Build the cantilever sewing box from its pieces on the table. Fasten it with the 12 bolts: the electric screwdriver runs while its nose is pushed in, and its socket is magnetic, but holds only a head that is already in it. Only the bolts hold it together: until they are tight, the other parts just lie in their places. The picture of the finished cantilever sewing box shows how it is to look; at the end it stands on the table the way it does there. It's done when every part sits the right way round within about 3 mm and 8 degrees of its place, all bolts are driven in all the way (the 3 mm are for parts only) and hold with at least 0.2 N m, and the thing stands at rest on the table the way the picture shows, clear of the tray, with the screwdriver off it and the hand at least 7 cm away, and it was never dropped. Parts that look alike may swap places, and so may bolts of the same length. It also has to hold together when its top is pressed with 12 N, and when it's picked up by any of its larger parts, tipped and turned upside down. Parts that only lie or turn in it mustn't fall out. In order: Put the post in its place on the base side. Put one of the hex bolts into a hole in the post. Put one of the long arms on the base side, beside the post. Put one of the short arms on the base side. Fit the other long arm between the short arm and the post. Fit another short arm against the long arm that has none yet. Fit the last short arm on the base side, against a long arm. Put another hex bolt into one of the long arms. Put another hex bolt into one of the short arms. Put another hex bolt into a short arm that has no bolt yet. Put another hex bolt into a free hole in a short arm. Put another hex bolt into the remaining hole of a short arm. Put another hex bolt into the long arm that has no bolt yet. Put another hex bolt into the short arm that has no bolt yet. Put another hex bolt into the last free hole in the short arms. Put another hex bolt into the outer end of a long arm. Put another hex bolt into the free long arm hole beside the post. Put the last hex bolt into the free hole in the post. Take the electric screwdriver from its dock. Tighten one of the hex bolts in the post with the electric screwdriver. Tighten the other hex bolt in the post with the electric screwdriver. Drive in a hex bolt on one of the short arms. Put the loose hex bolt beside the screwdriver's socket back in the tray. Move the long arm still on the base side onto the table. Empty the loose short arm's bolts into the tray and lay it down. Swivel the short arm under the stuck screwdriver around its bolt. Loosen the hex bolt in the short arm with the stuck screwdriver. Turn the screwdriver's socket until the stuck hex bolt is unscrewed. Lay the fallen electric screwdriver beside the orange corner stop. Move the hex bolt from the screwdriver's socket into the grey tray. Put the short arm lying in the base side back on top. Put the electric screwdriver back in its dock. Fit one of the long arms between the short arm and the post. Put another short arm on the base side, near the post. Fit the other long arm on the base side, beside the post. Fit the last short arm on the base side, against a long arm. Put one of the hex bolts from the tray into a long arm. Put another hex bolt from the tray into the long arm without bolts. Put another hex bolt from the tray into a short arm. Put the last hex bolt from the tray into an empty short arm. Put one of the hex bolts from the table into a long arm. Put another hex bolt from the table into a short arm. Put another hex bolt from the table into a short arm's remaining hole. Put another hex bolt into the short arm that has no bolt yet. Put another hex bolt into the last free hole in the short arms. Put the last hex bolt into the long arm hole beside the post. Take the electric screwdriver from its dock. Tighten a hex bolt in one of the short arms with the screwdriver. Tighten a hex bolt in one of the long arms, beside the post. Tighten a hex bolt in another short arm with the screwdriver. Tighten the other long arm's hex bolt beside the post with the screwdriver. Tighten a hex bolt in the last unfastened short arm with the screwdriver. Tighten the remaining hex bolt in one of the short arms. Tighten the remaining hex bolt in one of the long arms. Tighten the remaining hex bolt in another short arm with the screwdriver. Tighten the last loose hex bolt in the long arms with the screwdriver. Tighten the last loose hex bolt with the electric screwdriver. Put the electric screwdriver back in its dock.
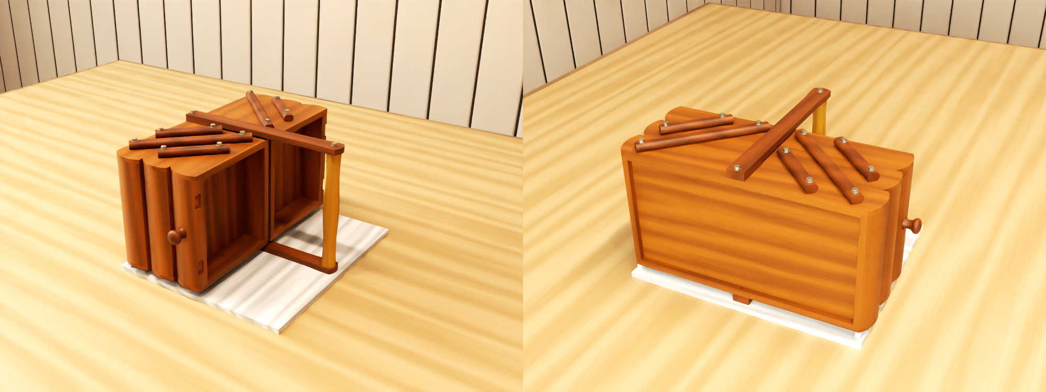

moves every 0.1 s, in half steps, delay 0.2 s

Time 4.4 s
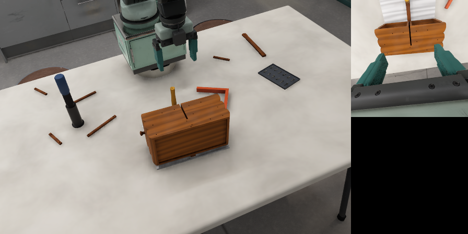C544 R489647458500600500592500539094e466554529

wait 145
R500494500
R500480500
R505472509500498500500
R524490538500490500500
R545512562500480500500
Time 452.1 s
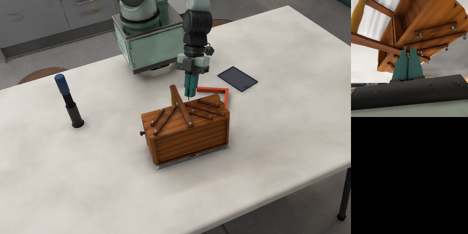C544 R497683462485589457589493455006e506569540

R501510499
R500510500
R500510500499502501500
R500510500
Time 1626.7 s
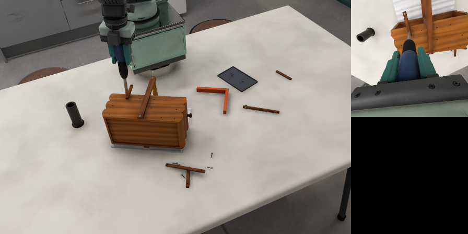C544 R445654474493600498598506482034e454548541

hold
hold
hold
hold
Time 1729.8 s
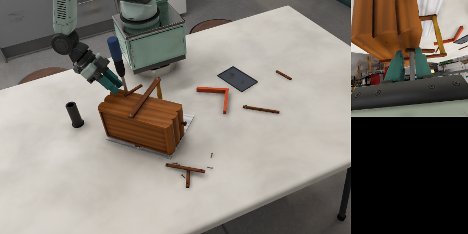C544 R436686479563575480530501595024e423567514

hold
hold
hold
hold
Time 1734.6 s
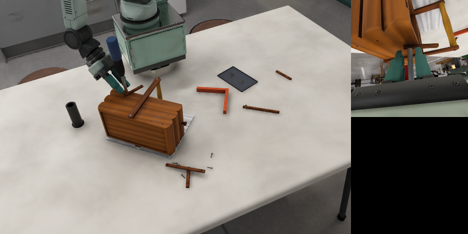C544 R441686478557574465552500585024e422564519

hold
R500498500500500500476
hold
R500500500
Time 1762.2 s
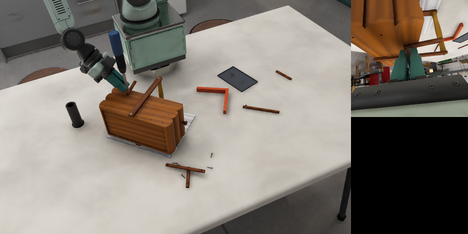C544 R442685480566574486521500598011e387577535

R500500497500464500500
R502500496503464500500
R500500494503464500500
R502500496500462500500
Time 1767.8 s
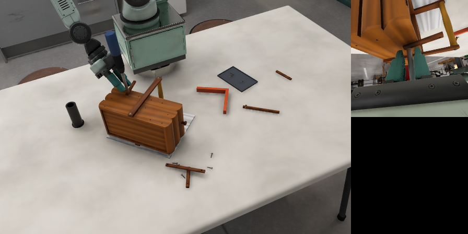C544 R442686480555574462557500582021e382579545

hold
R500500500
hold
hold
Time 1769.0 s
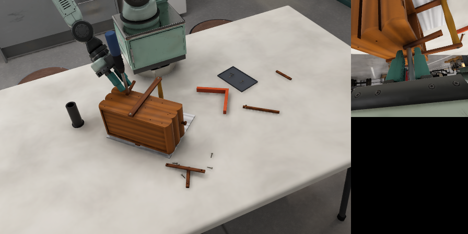C544 R442686480553574460560500580021e380580547

hold
hold
hold
hold
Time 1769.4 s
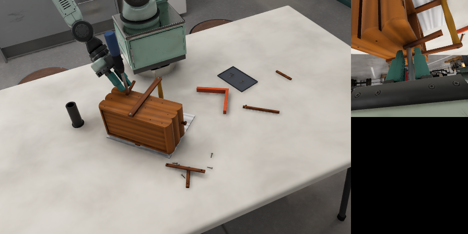C544 R442686480553574460560500580021e380580547

hold
hold
hold
hold
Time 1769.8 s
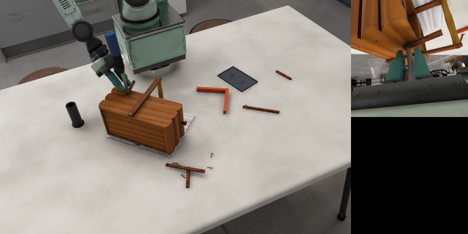C544 R442686480553574460560500580021e380580547

hold
hold
hold
hold
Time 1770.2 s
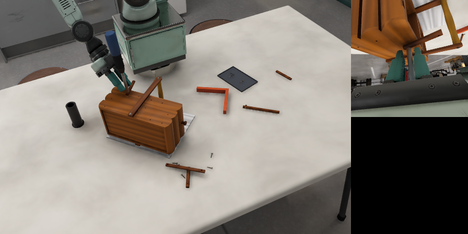C544 R442686480553574460560500580021e380580547

R500500500500500500479
hold
hold
hold
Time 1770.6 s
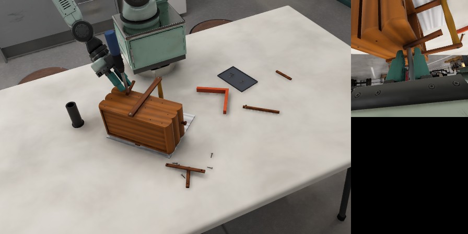C544 R442686480553574460560500580011e380580547

hold
R499500501500486500500
R496500501500470500500
R496500501501464501500
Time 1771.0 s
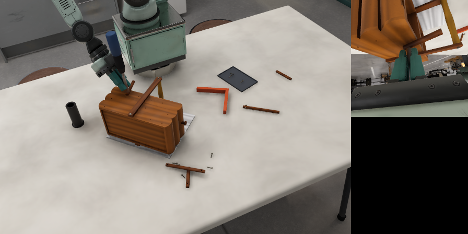C544 R442686480556574462557500582010e380580546

R496500501500462503500
R497500500500462503500
R496500498501464501500
R497500497499464501500
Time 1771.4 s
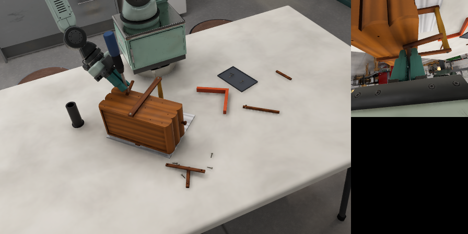C544 R442685480564574479531500595010e385578539

R497500497499462501500
R497500497499462501500
R497500497499464501500
R499500496499464501500
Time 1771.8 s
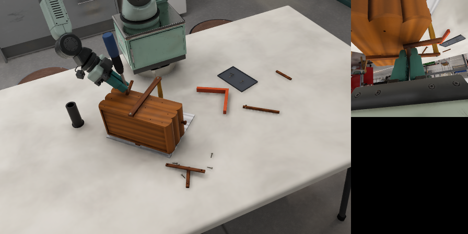C544 R442685480567574496506500600010e387579533

R499500496499464501500
R500500494499464501500
R500500494499464501500
R500500494497464500500
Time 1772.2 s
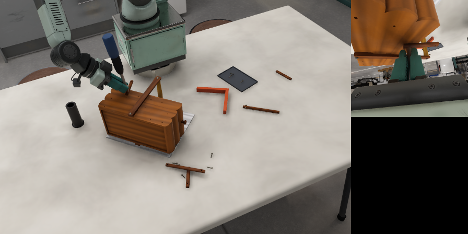C544 R442685480565574518474500597010e390583524

R500500494497464500500
R500500494497462500500
R500500494497462500500
R500500494497464500500
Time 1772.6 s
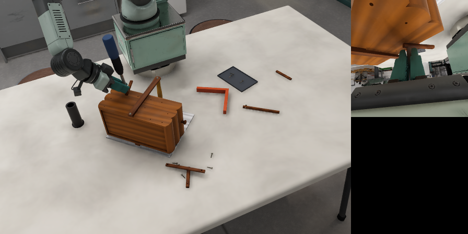C544 R442685480557574536447500585010e393586516

R502500493497464500500
R502500493497464500500
R502500493497462500500
R502500493497462500500
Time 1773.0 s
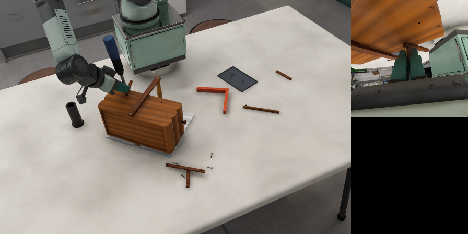C544 R442685480545574550426500567010e398590510

R504500493497464500500
R504500493497464500500
R504500493499464499500
R504500493497464497500
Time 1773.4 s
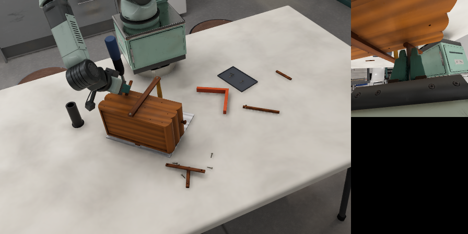C544 R442686479528574561410499543010e403592504

R506500495497464497500
R506500495499476499500
R506500495497492500515
R506500497496500498511
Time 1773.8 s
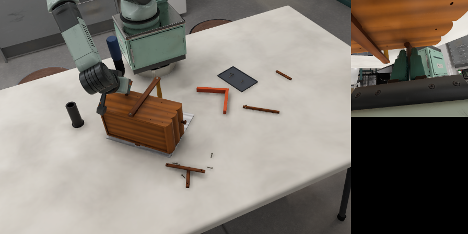C544 R442686479513573567402499520010e408594500

hold
hold
R501500499500502500500
R500500500500514500500
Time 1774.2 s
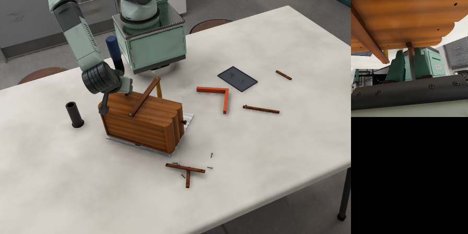C544 R442686479513574566402500519021e408593500

R500500500500530500500
R497500500500538500500
R499500501499538499500
R499500501499538499500
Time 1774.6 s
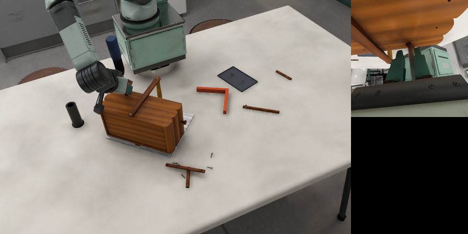C544 R442686479525574562407500537021e404592503

R500498500500538500500
R499498501501538499500
R499500501501536499500
R499502501500536500500
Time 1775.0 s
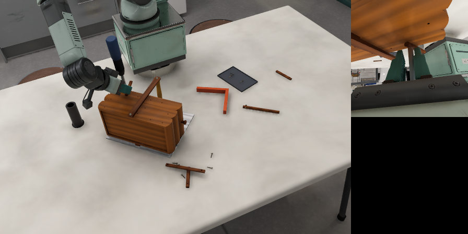C544 R442685479540574554420500559021e400591507

R499500501500538500500
R499498501500540500500
R499500501500538500500
R499500501500536500500
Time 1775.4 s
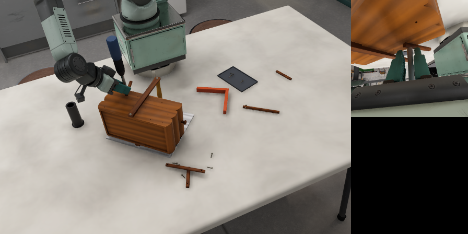C544 R442685479555574538443500582021e394587515

R500500500500538500500
R500500500500538500500
R499500501500536500500
R499500501499538501500
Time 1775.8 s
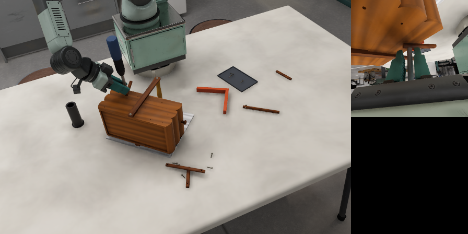C544 R442686479564574521469500595021e391584522

R499498501500538500500
R499498501499538499500
R501500501499536499500
R501500501500538500500
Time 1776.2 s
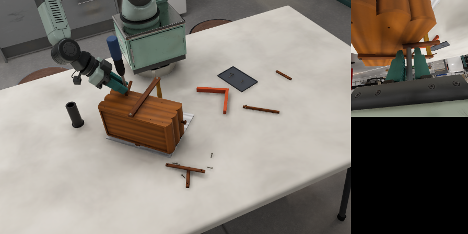C544 R441685479567574502497500600021e388580530

R499500501500538500500
R499500501500536500500
R501500501500538500500
R501500501500538500500
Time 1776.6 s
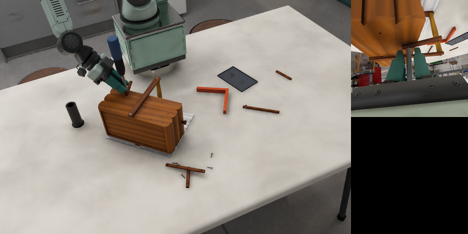C544 R441686480565574483525500597021e386578537

R501500501500538500500
R501500501500538500500
R500500503500536500500
R499498501500522500500
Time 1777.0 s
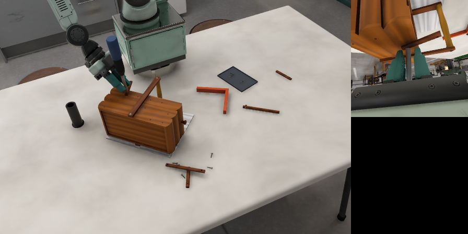C544 R442686480557574465552500585021e382579545

hold
hold
hold
Re491510505
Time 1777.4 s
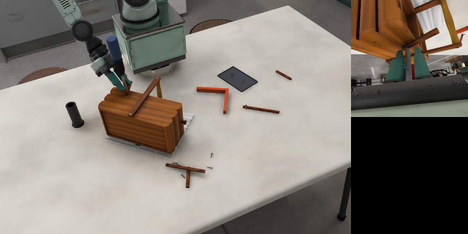C544 R442685480553574460560500580021e380580548

hold
hold
hold
hold
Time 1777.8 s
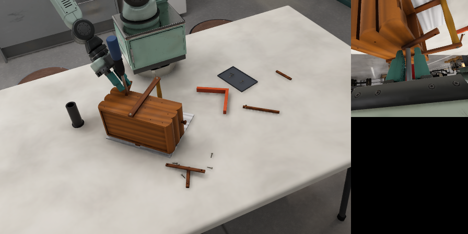C544 R442685480553574460560500580021e379581549

hold
hold
hold
hold
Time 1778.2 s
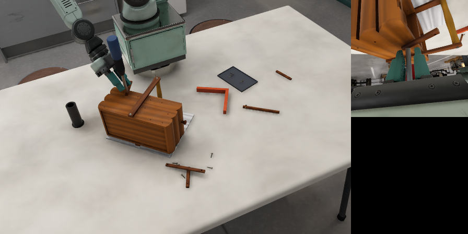C544 R442685480554574460560500580021e379581549

hold
hold
hold
hold
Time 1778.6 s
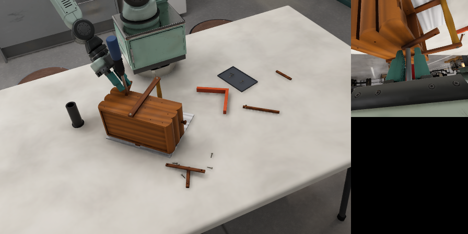C544 R442685480554574460560500580021e379581549

hold
hold
hold
hold
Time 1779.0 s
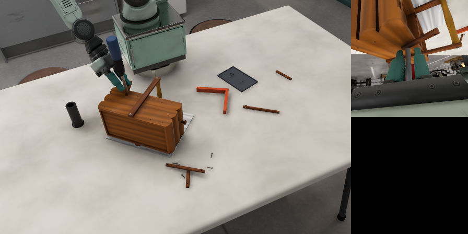C544 R442685480554574460560500580021e379581549

hold
hold
hold
hold
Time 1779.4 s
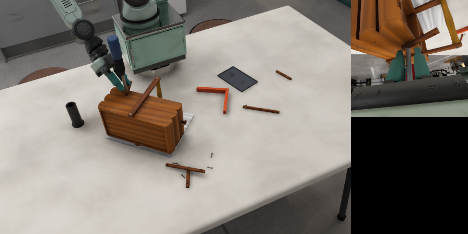C544 R442685480554574460560500580021e379581549

R499500499
R494500497
hold
hold
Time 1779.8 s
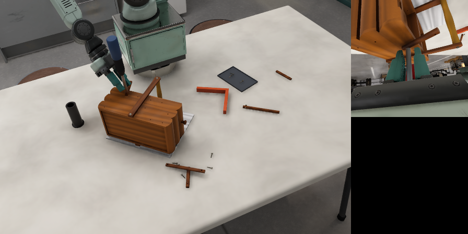C544 R441685480554574460560500580021e379581549

hold
hold
hold
hold
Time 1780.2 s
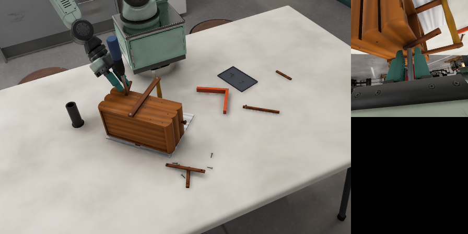C544 R441685480554574460560500580021e379581549

hold
hold
R500500500500502500479
hold
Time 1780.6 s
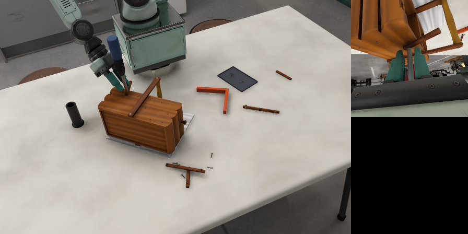C544 R441685480554574460560500580021e379581549

hold
hold
R500500500500490500500
R501500499500474500500
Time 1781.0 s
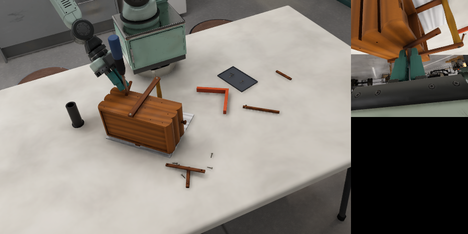C544 R441685480553574459561500579010e379581549

R501500499499464501500
R503500497497462500500
R503500497497462500500
R503500497499460501500
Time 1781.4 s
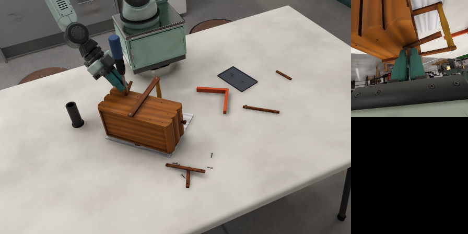C544 R440685480561574473542499591010e380581544

R503500497497462500500
R504500496497462500500
R504500499499460499500
R506500497499462499500
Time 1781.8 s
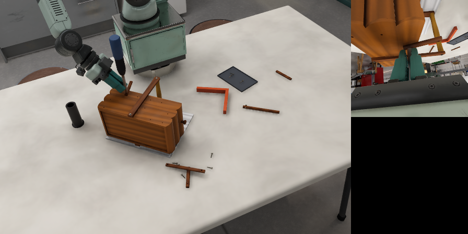C544 R440685479566574491514499599010e382583538

R506500497497464500500
R506500497497462500500
R506502497497464497500
R504502499499462499500
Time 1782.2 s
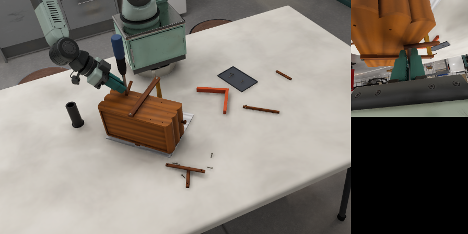C544 R440685479566574511485500599010e383586530

R506502497499462499500
R506500497500460500500
R504502499499462499500
R504502499499462499500
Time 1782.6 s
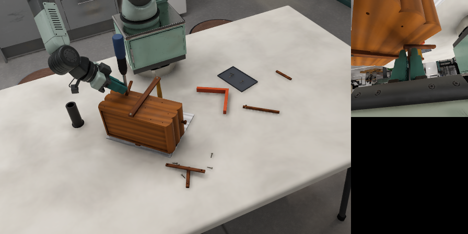C544 R440685479561574529457500590010e386590522

R506502500499464499500
R506502500499462499500
R506502500499460499500
R504502499499462499500
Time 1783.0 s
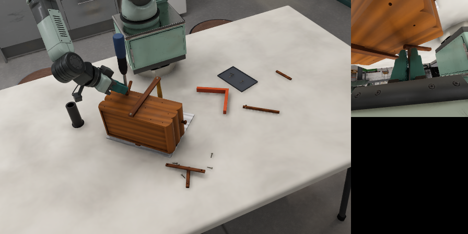C544 R441685478550574545433500574010e390594514

R503502500499462499500
R503502500500462500500
R504502502499462501500
R503502500499462499500
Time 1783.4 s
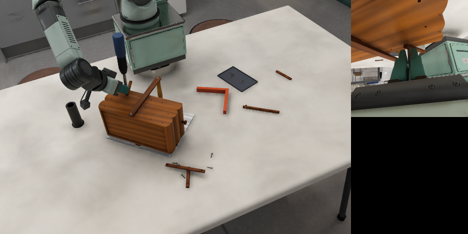C544 R441685478535574558414500552010e395597507

R501502501499462499500
R501502501499464499500
R501502501499472499500
hold
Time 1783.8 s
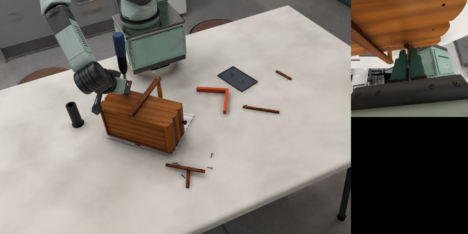C544 R442685478517574565403500526010e401598502

R500500503499496499514
R500500503500498500511
hold
hold
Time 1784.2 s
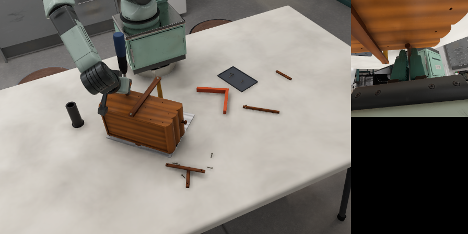C544 R442685478513574566402500519013e402598501

hold
hold
R500500500499510499500
R500500500500524500500
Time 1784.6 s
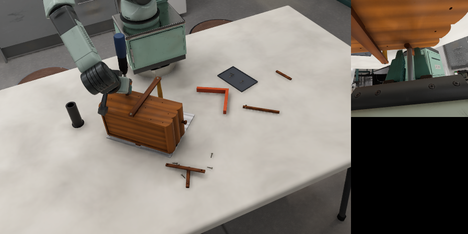C544 R442685478513574566402500519021e402598501

R499500499500534500500
R499500499500538500500
R499500501500540500500
R499500501500538500500
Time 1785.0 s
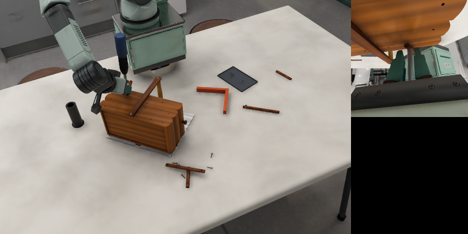C544 R442685478528574561409500541021e398597505

R499500501500538500500
R499500501500538500500
R499500501499538499500
R499500501499538499500
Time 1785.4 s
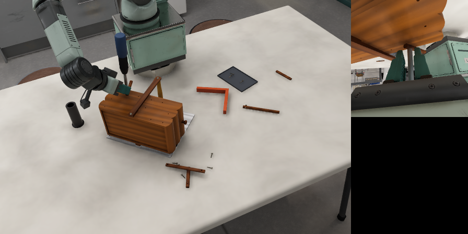C544 R441686478544574550425500566021e392594511

R497500500500536500500
R497500500500536500500
R499500501500538500500
R500500503500538500500
